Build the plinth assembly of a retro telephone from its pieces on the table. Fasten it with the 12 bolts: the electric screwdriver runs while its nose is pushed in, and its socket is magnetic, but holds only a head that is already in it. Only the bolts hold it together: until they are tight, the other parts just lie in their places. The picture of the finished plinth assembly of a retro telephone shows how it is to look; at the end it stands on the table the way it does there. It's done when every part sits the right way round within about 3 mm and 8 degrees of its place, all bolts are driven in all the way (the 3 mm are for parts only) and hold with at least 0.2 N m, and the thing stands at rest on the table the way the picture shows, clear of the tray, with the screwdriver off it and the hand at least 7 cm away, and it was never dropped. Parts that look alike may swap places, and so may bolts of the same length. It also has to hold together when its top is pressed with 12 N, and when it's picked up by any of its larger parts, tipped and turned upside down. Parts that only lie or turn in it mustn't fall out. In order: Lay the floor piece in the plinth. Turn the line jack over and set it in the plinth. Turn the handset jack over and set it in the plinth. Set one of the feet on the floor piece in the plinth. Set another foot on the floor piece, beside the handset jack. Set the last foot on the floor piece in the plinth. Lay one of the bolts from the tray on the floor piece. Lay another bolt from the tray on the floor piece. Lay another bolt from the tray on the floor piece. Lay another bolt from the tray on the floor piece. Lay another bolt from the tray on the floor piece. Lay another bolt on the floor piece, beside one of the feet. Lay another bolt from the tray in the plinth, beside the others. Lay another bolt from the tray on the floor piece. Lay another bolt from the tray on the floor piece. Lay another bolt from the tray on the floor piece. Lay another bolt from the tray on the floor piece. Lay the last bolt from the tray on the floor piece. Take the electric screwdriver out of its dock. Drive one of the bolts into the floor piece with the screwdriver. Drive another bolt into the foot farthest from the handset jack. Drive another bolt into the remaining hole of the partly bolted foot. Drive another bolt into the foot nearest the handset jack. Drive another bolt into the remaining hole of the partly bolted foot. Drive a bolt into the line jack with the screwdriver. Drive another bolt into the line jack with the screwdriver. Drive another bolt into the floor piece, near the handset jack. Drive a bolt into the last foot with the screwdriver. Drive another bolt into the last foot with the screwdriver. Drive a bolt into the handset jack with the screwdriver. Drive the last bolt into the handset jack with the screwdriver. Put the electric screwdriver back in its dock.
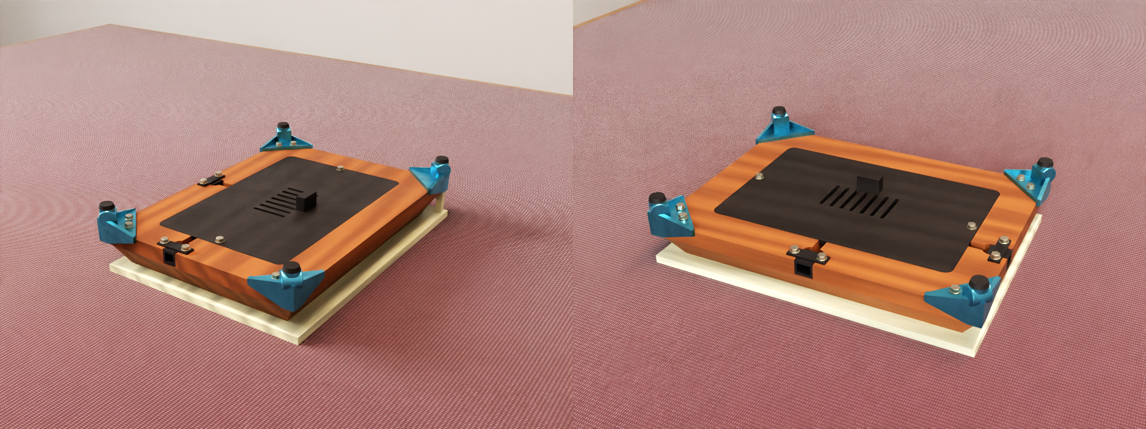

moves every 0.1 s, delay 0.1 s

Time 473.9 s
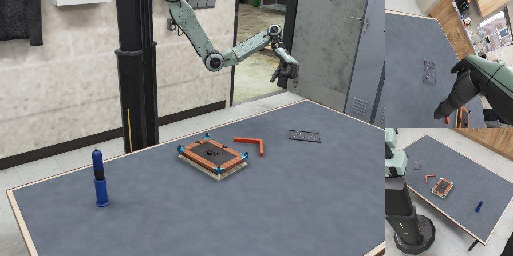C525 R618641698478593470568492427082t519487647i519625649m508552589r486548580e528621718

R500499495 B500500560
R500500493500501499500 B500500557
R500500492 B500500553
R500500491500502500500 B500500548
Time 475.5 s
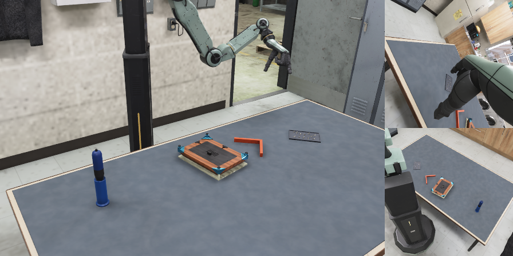C525 R622641742489593465585491448082t519487647i519625649m508552589r486548580e530622739

B550500500
B555500500
B557500501
B557500501
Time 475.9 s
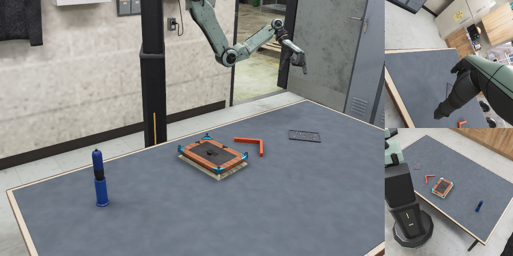C525 R644641743488593465585491448082t519487647i519625649m508552589r486548580e551622740

B555500500
B550500500
B543500500
B534500500
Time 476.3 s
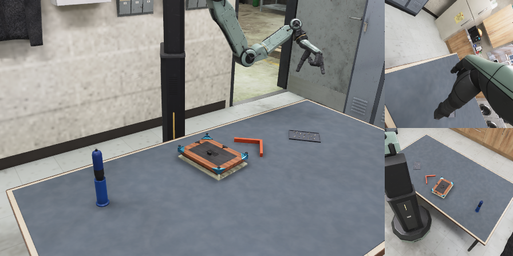C525 R668642745488593465585491448082t519487647i519625649m508552589r486548580e575622742

B525500500
B514500500
hold
hold
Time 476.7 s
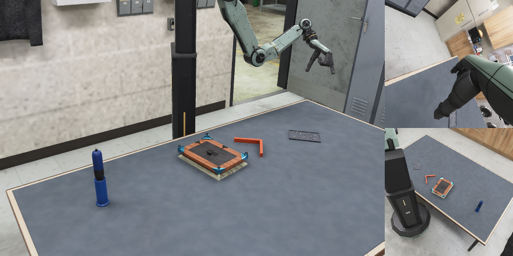C525 R680642746488593465585492448082t519487647i519625649m508552589r486548580e586622743

hold
hold
hold
hold
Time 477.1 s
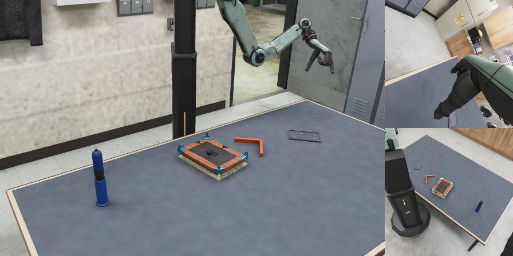C525 R679641746488593465585491448082t519487647i519625649m508552589r486548580e586622743

hold
hold
hold
hold
